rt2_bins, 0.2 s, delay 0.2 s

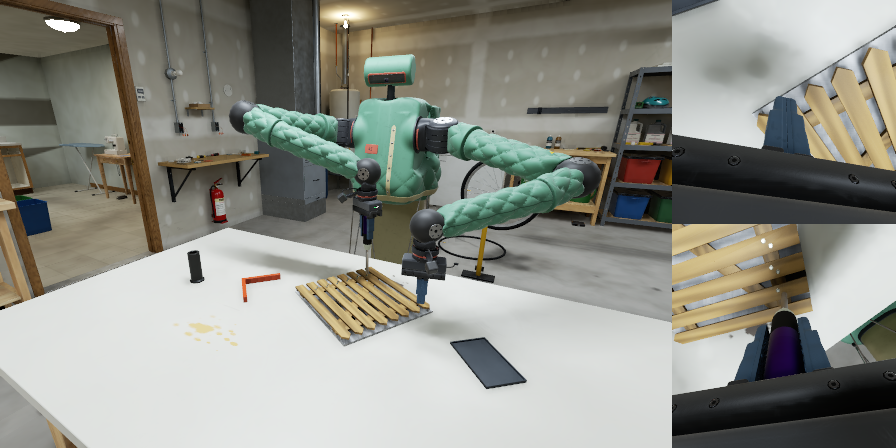R 583 131 171, -1 2 -100, -56 -83 -1, 29. L 737 362 71, 0 0 -100, 21 -98 0, 0. Base. Camera 1536 539 539, -83 -46 -31, -48 88 0

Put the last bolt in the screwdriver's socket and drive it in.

0 128 128 127 128 128 128 210 128 128 128 128 128 128 245 128 128 128
